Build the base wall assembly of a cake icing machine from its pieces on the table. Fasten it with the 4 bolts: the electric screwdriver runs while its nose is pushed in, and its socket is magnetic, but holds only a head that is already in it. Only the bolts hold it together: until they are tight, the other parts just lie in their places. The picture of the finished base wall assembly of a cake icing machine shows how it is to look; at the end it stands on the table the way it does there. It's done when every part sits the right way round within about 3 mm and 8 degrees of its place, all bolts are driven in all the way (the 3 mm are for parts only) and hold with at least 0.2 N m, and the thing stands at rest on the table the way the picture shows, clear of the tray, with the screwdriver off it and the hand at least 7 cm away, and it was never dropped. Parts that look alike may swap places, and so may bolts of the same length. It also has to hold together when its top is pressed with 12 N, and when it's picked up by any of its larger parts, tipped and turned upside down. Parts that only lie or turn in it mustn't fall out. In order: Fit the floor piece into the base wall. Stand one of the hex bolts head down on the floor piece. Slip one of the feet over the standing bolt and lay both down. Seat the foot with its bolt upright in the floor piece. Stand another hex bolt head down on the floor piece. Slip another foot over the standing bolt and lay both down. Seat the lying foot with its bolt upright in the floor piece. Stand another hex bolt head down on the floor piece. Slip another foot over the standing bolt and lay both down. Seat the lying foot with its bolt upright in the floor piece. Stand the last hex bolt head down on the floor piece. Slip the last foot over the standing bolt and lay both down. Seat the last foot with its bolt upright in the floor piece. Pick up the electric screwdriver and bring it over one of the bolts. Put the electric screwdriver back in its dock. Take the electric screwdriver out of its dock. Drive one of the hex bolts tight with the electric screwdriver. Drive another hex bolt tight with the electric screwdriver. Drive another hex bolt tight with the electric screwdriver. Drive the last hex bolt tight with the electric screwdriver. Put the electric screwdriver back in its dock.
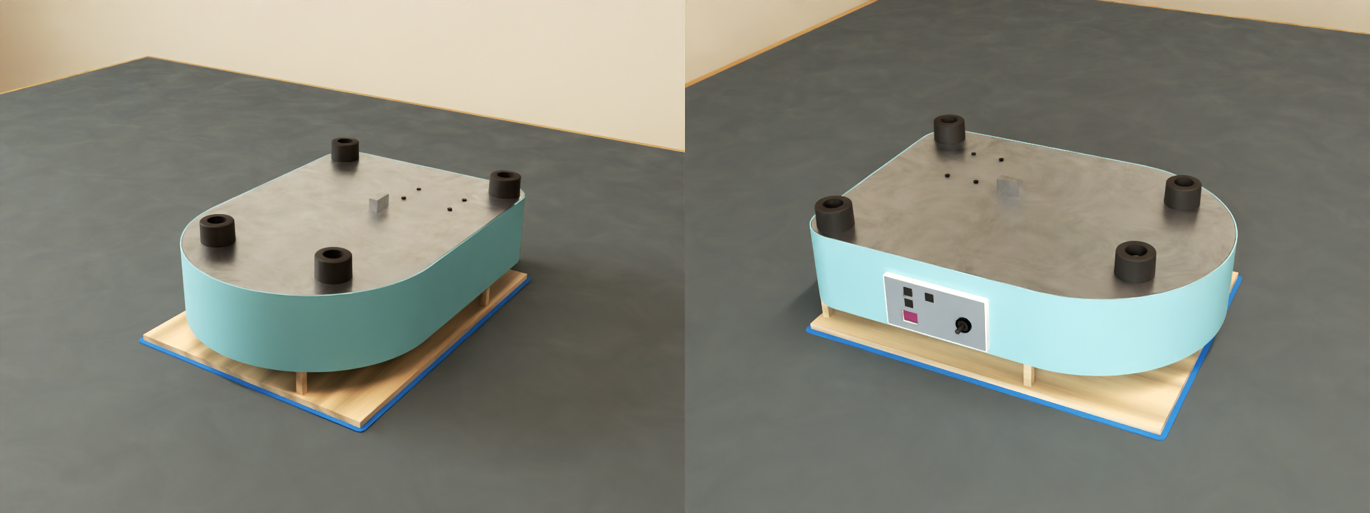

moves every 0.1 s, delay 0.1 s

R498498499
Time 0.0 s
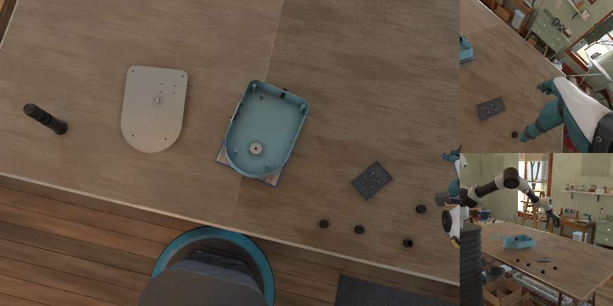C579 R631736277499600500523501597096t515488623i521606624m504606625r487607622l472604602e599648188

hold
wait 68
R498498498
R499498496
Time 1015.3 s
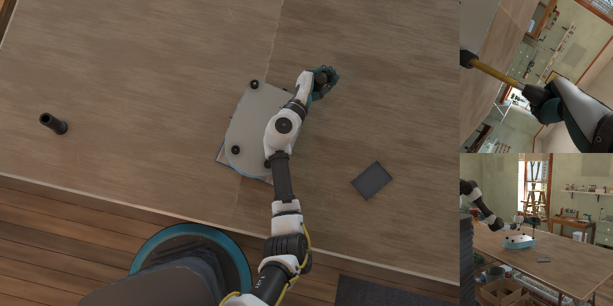C579 R570752346594521527472500596000t516543622i521549625m505545622r487547621l473561609e533736231

hold
R499498498
hold
hold
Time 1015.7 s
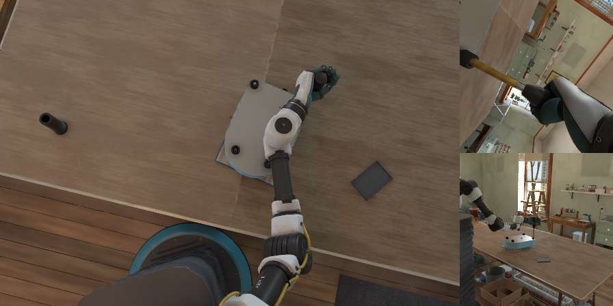C579 R570752346594521527472500596000t516543622i521549625m505545622r487547621l473561609e533736231

R499498499
hold
hold
Rl501500500
hold
hold
hold
Rl501499500
hold
hold
Ri497477487
hold
hold
Rl501499500
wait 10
Rl502499500
hold
hold
Rl501499499
hold
Rt508519492
Rl501500500
Rl501501500
hold
Rl501500500
Rl501500500
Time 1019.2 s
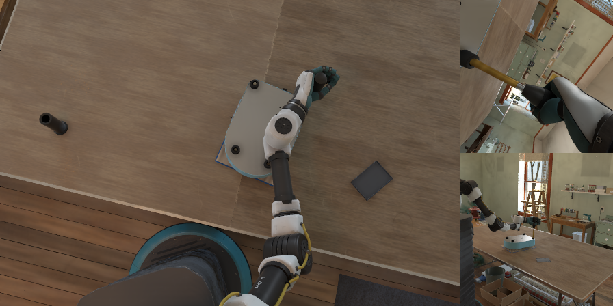C579 R570752346594521527472500596000t516543622i521549625m505545622r487547621l473560609e533736231

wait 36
R499497499
R499494499
R499491500
R499487500
R499487499
hold
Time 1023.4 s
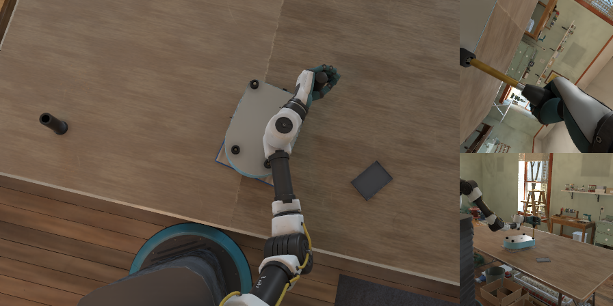C579 R570750346594521527472500596000t516543622i521549625m505545622r487547621l473560609e534736231

hold
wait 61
Rl500499500
R498497498
R495498496
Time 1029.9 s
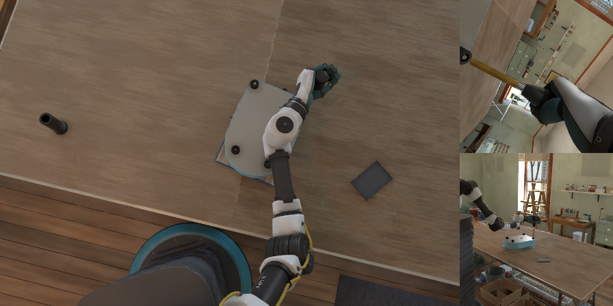C579 R570749346594521527472500596000t516543622i521549625m505545622r487547621l473560609e534736231

R490500493l501499500
R487502490501500500500
R487503490
R491506492
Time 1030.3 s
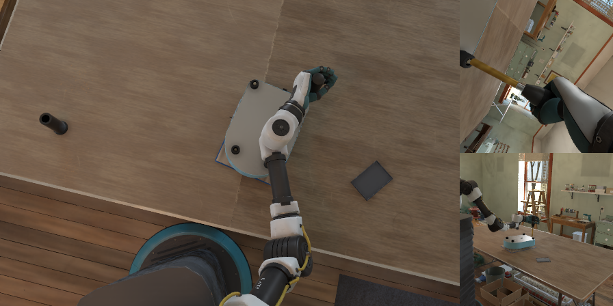C579 R568749345594521527472500596000t516543622i521549625m505545622r487547621l472559609e533737229

R494508496
R497510498
R499508499
R500504500
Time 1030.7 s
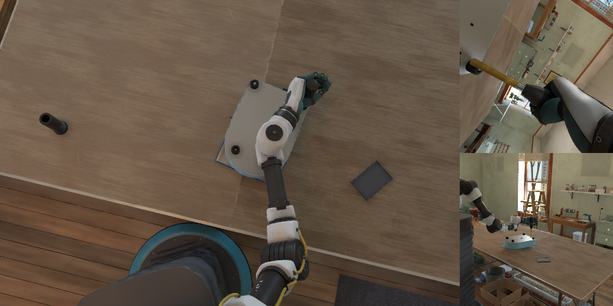C579 R565753342594520528472499596000t516543622i521549625m505545622r487547621l473559609e532739227

R501500500
R501498500
R502497500l501499500
hold
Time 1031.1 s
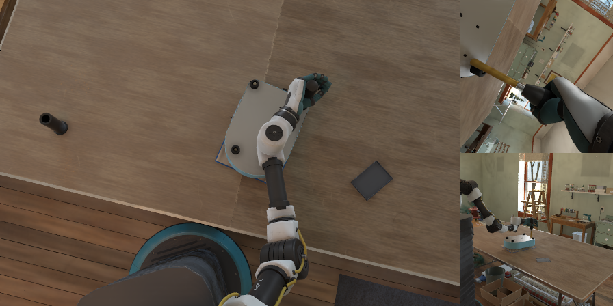C579 R565755343594520528472499596000t516543622i521549625m505545622r487547621l473559609e531739228

hold
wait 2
R498497498
R496496497
R496492497
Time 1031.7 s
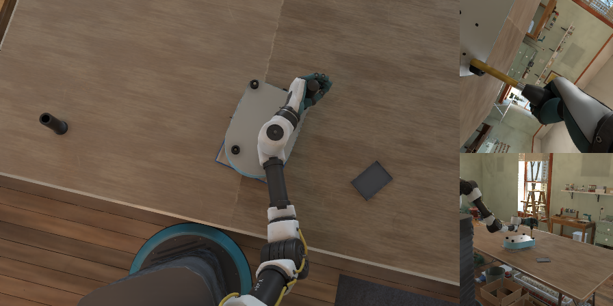C579 R566755343594520528472499596000t516543622i521549625m505545622r487547621l473559609e532739228

R498487498
R500483499
R502483501
R505487503
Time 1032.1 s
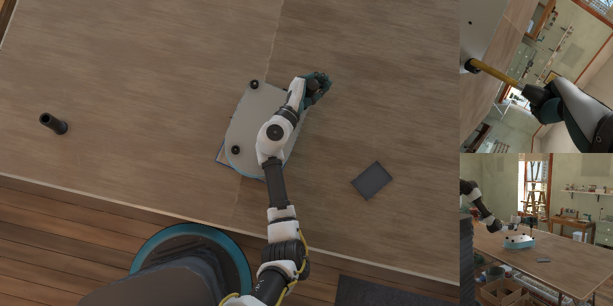C579 R565751342594520528472499596000t516543622i521549625m505545622r487547621l473559609e532738227

R508492506
R510495507
R509496506
R506497503
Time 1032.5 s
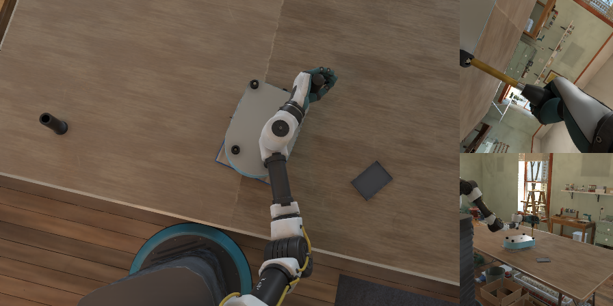C579 R568749344594520527472499596000t516543622i521549625m505545622r487547621l473559609e534737230

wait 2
Rl502499500
hold
R499498499
Rl501499499
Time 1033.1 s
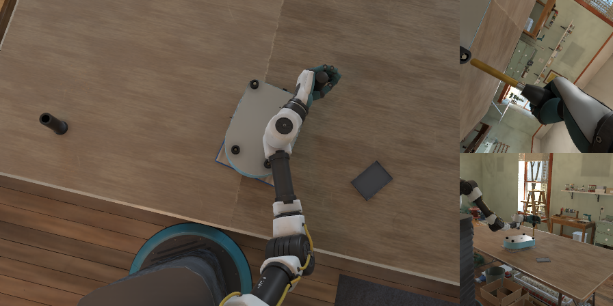C579 R570748346594520528472499596000t516543622i521549625m505545622r487547621l473559609e535736231

hold
hold
Rl500501500
hold
hold
Rl501500500
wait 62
R497498498
R492499494
R488501491
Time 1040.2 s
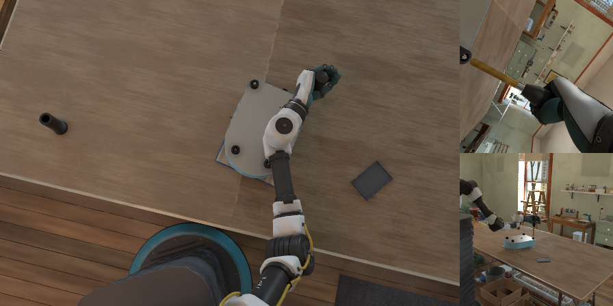C579 R570748346594520528472499596000t516543622i521549625m505545622r487547621l473559609e534736231

R486502490
R488504492
R492507495
R497510498
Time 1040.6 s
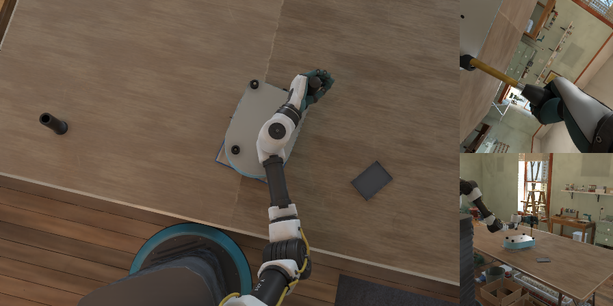C579 R565750343594520528472499596000t516543622i521549625m505545622r487547621l473559609e533738228

R500509500
R501505500
R501501500
R502499500
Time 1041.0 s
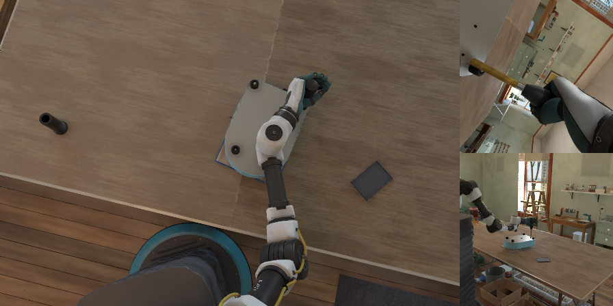C579 R565754343594520528472499596000t516543622i521549625m505545622r487547621l473559609e531739228

R502498500
hold
R500497500
hold
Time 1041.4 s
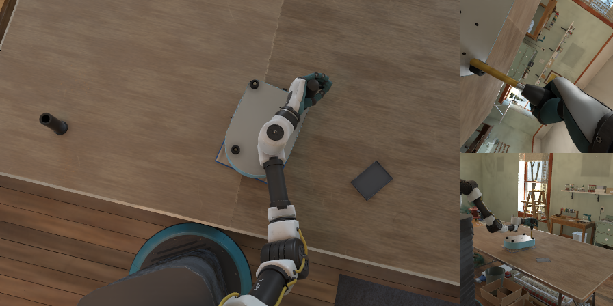C579 R566755343594520528472499596000t516543622i521549625m505545622r487547621l473559609e532738228

hold
hold
hold
Rl502500500
hold
Rl501500500
hold
Rl501500500
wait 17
Rl501500500
hold
hold
hold
hold
hold
Rt509519492l501500500
hold
hold
hold
Rl501500500
hold
hold
hold
hold
hold
hold
hold
Rl500499500
hold
hold
Rt508519492
Rl501499500
hold
hold
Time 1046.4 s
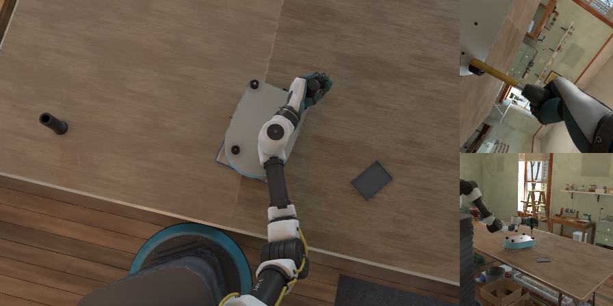C579 R566755343594520528472499596000t516543622i521549625m505545622r487547621l472559609e532738228

hold
hold
hold
hold
hold
hold
hold
Rl502499500
hold
Rl501499500
hold
hold
hold
Ri497477487
hold
hold
hold
hold
hold
hold
hold
hold
hold
hold
hold
hold
hold
hold
hold
Rl502499499
hold
hold
Rl500501500
hold
hold
Rl501500500
hold
hold
hold
hold
hold
hold
hold
hold
hold
hold
hold
hold
hold
hold
hold
hold
hold
hold
hold
hold
hold
hold
hold
hold
hold
hold
hold
hold
hold
hold
Rl501500500
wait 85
R500497499
hold
hold
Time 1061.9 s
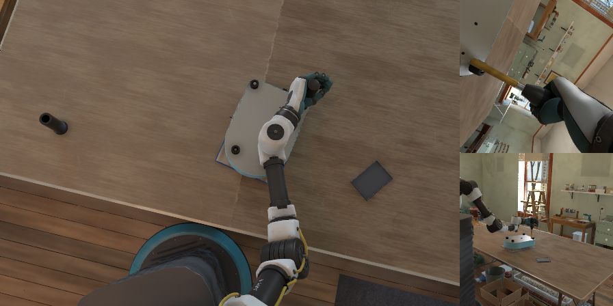C579 R566755343594520528472499596000t516543622i521549625m505545622r487547621l473559609e532738228

hold
hold
hold
hold
hold
hold
Rl500501500
hold
hold
Rl501500500
hold
hold
hold
hold
hold
hold
hold
hold
hold
hold
hold
hold
hold
hold
hold
hold
hold
hold
hold
hold
hold
hold
Rl501500500
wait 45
R499498499
R498498499
R498499499
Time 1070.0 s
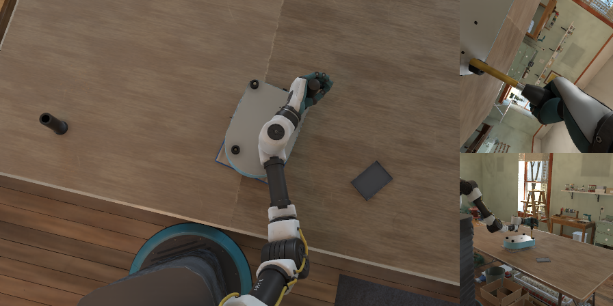C579 R566755343594520528472499596000t516543622i521549625m505545622r487547621l473560609e532738228

R498499499
R499500499
R499501499
R499501499
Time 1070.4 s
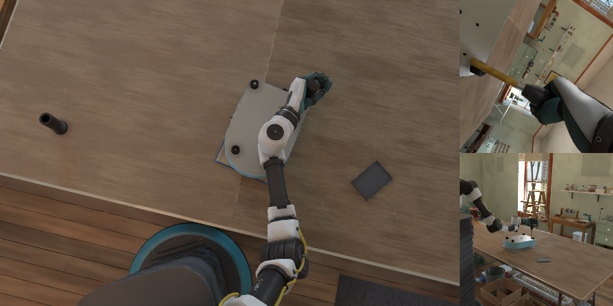C579 R566755343594520528472499596000t516543622i521549625m505545622r487547621l473560609e532738228

R499500498
R499500498
hold
hold
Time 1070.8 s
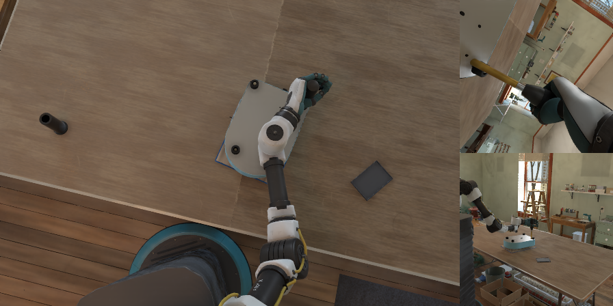C579 R566756343594520528472499596000t516543622i521549625m505545622r487547621l473560609e531739228

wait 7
Rl502500500
hold
Rl501500500
hold
hold
hold
R500500500499500500500
R501500501499500501500
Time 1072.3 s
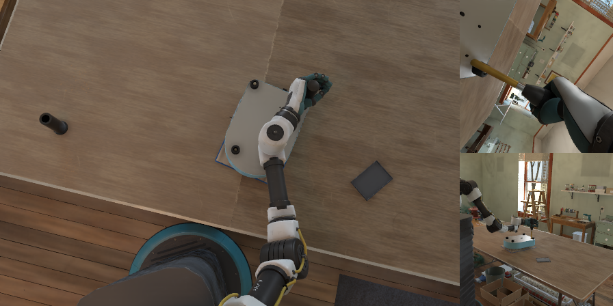C579 R566756343594521528472499596000t516543622i521549625m505545622r487547621l473560609e532738228

R501500501498500502500
R501500501
R501500500499500501500
R502500500499500501500
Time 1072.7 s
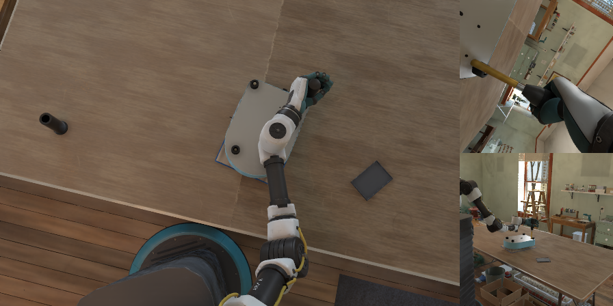C579 R567757344593523527472500596000t516543622i521549625m505545622r487547621l473560609e532738229

R502500500499500502500
R501500501
R500500500499500501500
hold
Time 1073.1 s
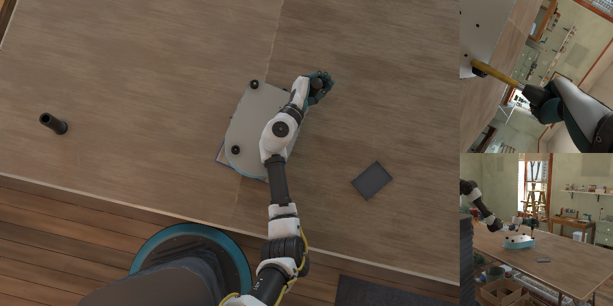C579 R568757344593526527472500596000t516543622i521549625m505545622r487547621l473560609e532738230

R499499499
hold
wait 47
R500499500
R501499500499500500500
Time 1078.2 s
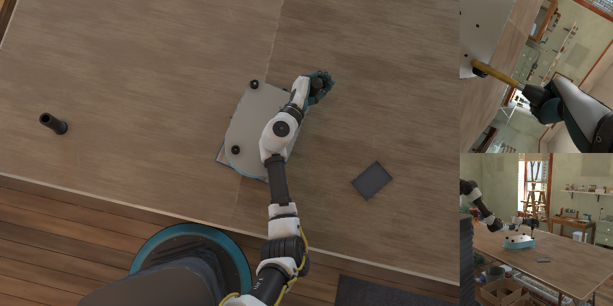C579 R568757344593527527472501596000t516543622i521549625m505545622r487547621l473560609e532738230

R501500500499500501500
R501499500499500501500
R500499500
hold
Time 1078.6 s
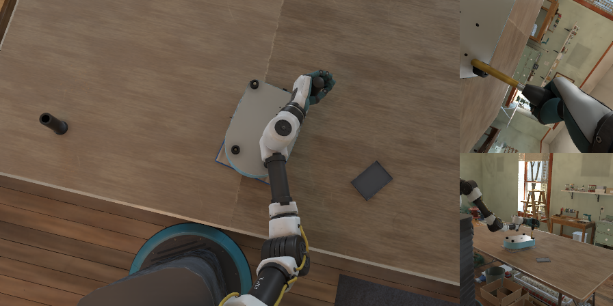C579 R568757345592528526472501596000t516543622i521549625m505545622r487547621l473560609e532737230

hold
Rt509519492
hold
hold
hold
hold
hold
hold
hold
hold
hold
hold
hold
hold
Rl502499500
hold
hold
Rl501499500
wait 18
Rl501499499
hold
Rl501499500
Rl501501500
Rl501500500
hold
hold
hold
hold
hold
hold
hold
hold
hold
hold
R497499498501500499500
R495498497502500497500
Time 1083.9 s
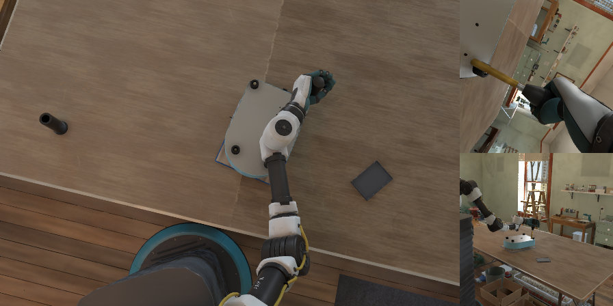C579 R569757345592528526472502596000t516543622i521549625m505545622r487547621l473559609e532737230

R494498496502500497500
R495498496502500497500
R495498496502500497500
R495498496502500496500
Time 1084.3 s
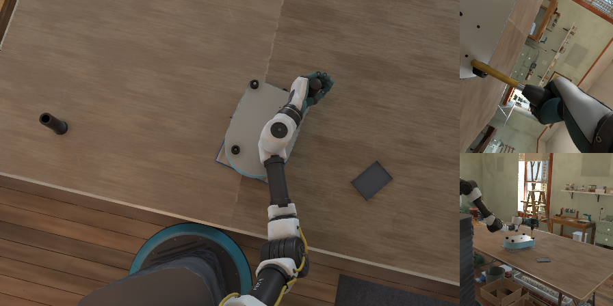C579 R567757344593524527472500596000t516543622i521549625m505545622r487547621l473559609e532738229

R495497496
R495497497501500498500
R496495498
R497493498
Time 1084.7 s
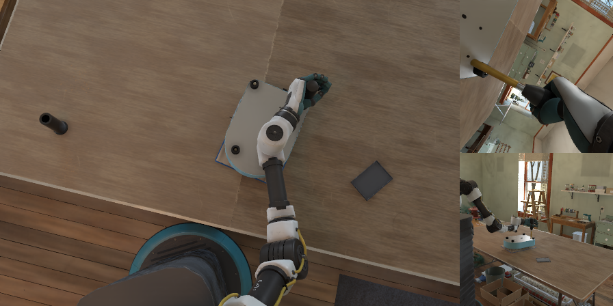C579 R565756343594521528472499596000t516543622i521549625m505545622r487547621l473559609e531739228

R498488498
R499483499
R499480499
R501481500
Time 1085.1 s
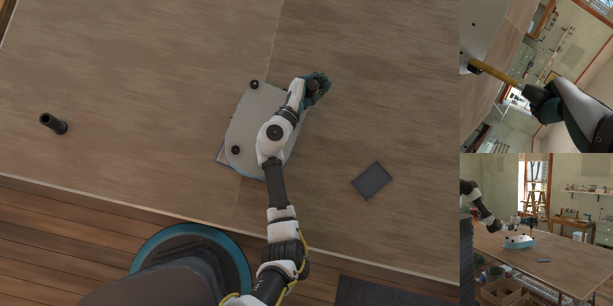C579 R565752342594520528472499596000t516543622i521549625m505545622r487547621l473559609e532739227

R505486503
R510491505
R511495507
R510497507
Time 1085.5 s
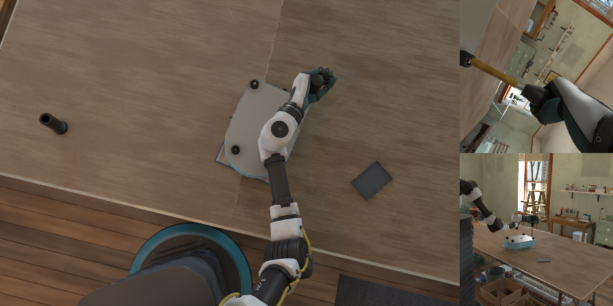C579 R568748344594520528472499596000t516543622i521549625m505545622r487547621l473559609e534737229

R505497504
hold
hold
hold
hold
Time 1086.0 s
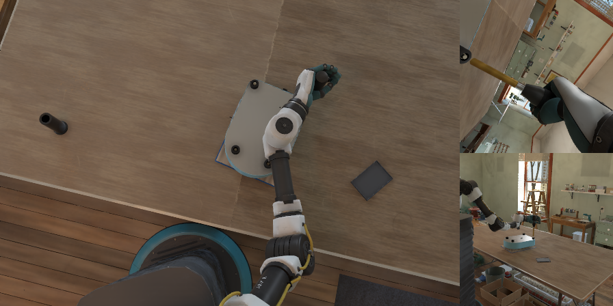C579 R570748346594520528472499596000t516543622i521549625m505545622r487547621l473559609e535736231

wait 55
Rl502500500
hold
hold
Rl501501500
hold
hold
R499498499
R499501499
R499503499
R499503499500500500500l501500500
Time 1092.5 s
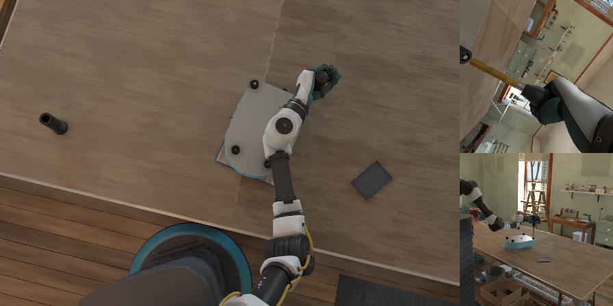C579 R570749346594520528472499596000t516543622i521549625m505545622r487547621l473561609e534736231

R500501499
R500500500
R499500500
hold
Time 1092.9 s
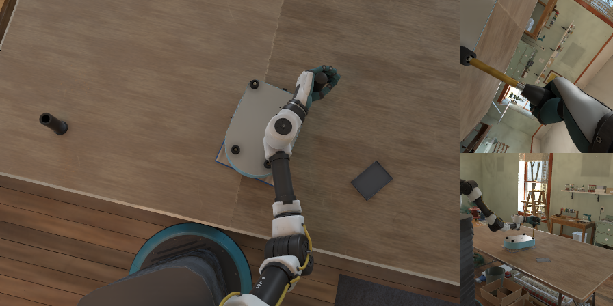C579 R570750346594519528472499596000t516543622i521549625m505545622r487547621l473561609e534736231

hold
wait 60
R499498499
R499499499
hold
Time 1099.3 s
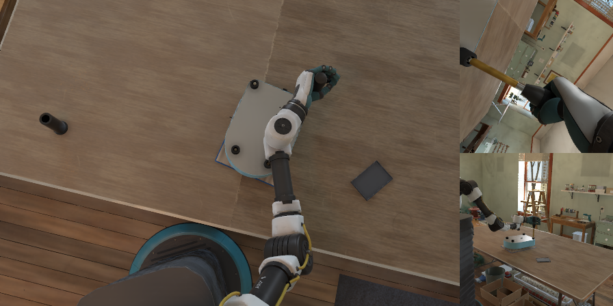C579 R570751346594519528472499596000t516543622i521549625m505545622r487547621l473561609e534736231

Rl501500500
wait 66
R499498499
R499499499
hold
hold
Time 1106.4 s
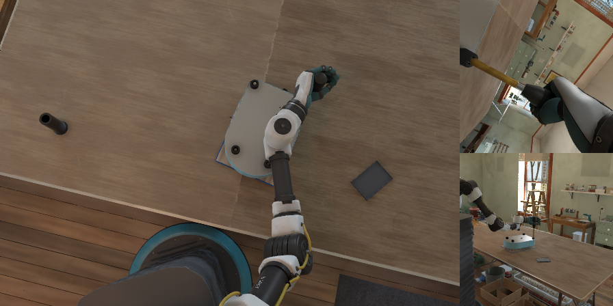C579 R570751346594519528472499596000t516543622i521549625m505545622r487547621l473561609e533736231

R499498499
hold
hold
hold
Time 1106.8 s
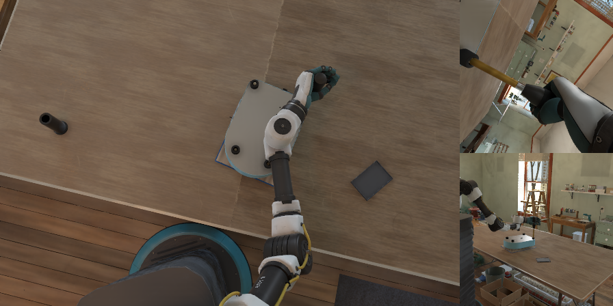C579 R570752346594519528472499596000t516543622i521549625m505545622r487547621l473561609e533736231

hold
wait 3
Rt508518492
hold
hold
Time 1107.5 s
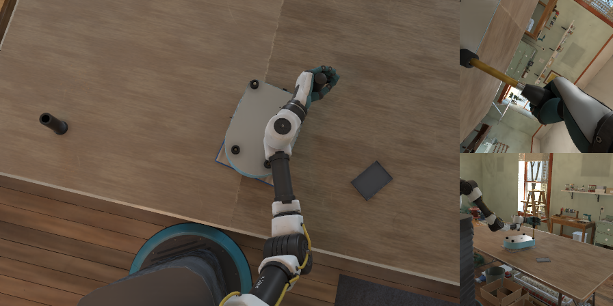C579 R570752346594519528472499596000t516543622i521549625m505545622r487547621l473561609e533736231

Rt508518493
hold
hold
Rt508519492
hold
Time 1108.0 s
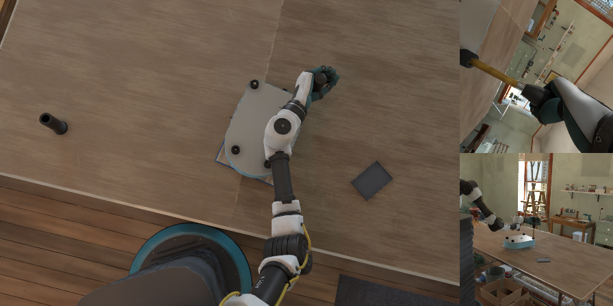C579 R570752346594519528472499596000t516543622i521549625m505544622r487547621l473561609e533736231

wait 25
Rl500499500
hold
hold
Rl501499500
hold
hold
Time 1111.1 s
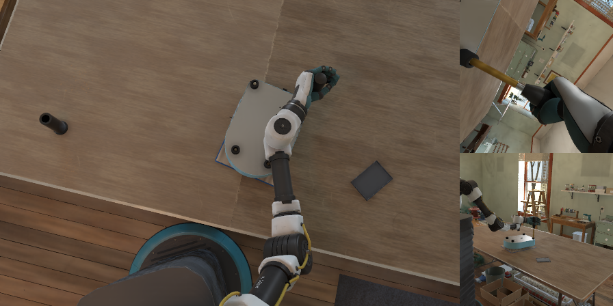C579 R570752346594519528472499596000t516543622i521549625m505544622r487547621l472560609e533736231

Rl501499500
hold
hold
Rl501499500
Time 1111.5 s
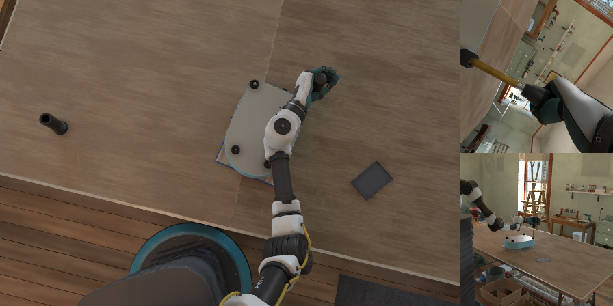C579 R570752346594519528472499596000t516543622i521549625m505544622r487547621l473559609e533736231

hold
hold
Rl501499500
hold
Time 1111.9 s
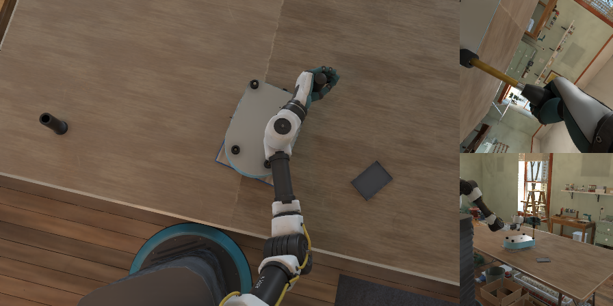C579 R570752346594519528472499596000t516543622i521549625m505544622r487547621l473559609e533736231

hold
Rl501498499
hold
Rl501499500
Rl501501500
hold
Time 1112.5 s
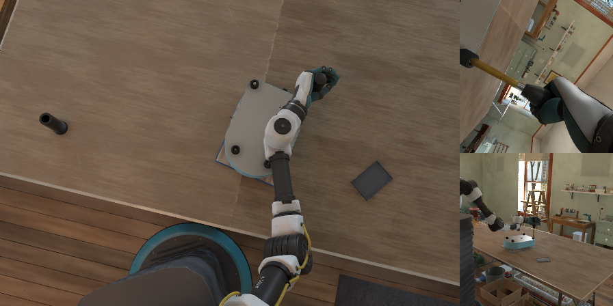C579 R570752346594519528472499596000t516543622i521549625m505544622r487547621l473558609e533736231

Rl501500500
hold
hold
hold
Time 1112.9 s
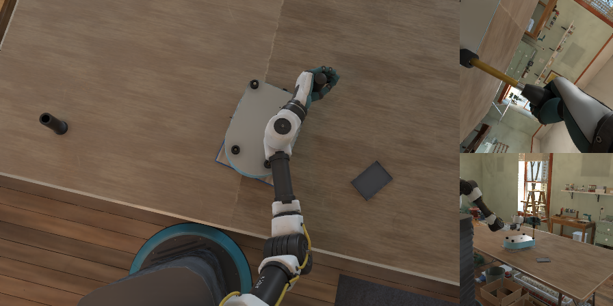C579 R570752346594519528472499596000t516543622i521549625m505544622r487547621l473559609e533736231

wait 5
Rl500499500
R499498498
hold
R500498498l501499500
R500498499
hold
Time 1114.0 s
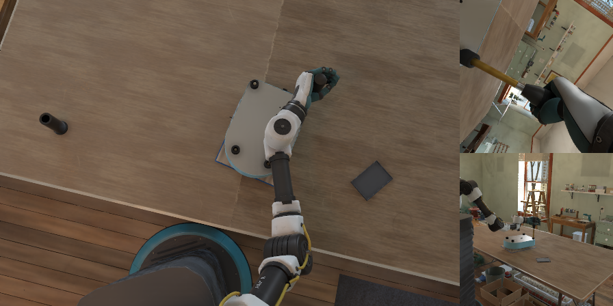C579 R570752346594519528472499596000t516543622i521549625m505544622r487547621l472558609e534736231

hold
Rl502499500
hold
hold
Rl501499499
hold
hold
Rl500501500
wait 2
Rl501500500
hold
R499498499
hold
R499499499
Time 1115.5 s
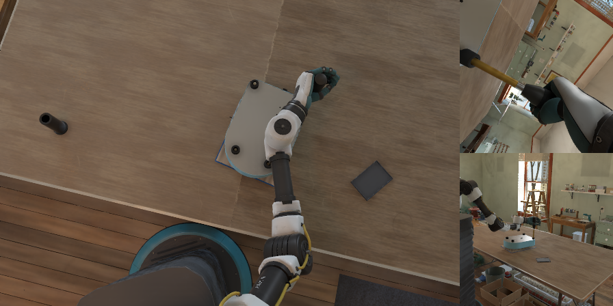C579 R570752346594519528472499596000t516543622i521549625m505544622r487547621l473559609e534736231

R499500499
R499502498
R499503498
hold
R499502499500500500500
